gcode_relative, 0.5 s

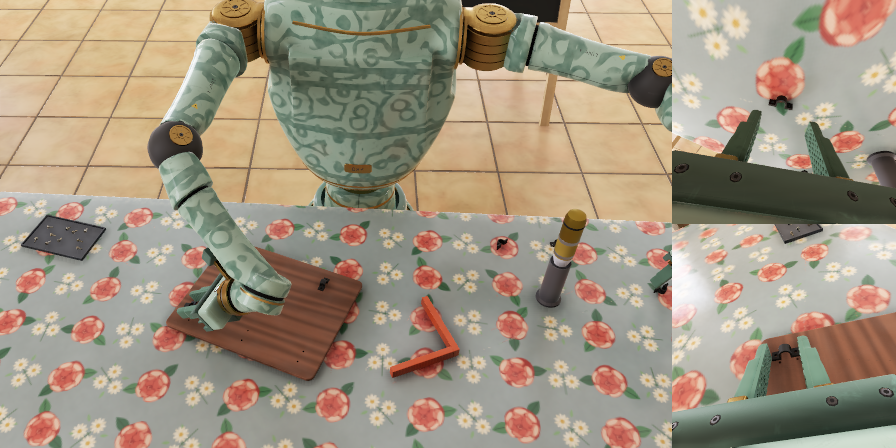R 522 -292 47, -27 -76 -59, -94 33 1, 32. L 396 609 55, -25 -15 -96, 50 -87 0, 52. Base. Camera 1250 48 1012, -70 -6 -71, -8 100 -1

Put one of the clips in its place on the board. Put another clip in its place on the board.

T1 G91 G1 X0.0 Y0.0 Z0.0 A0.0 B0.0 C0.0 S30.6
T2 G91 G1 X1.7 Y4.0 Z-15.0 A-0.1 B0.0 C-0.2 S51.7
